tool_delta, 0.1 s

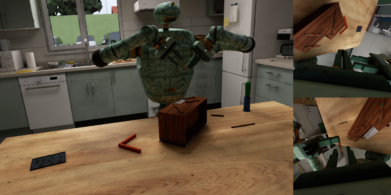R 156 152 1160, 69 71 14, -70 70 -14, 28. L 211 179 1145, -69 71 -14, -70 -70 -15, 6. Base. Camera 538, -2 28 96, 100 7 0

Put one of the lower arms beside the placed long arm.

R500500500 L500500506499500501494 B500500500
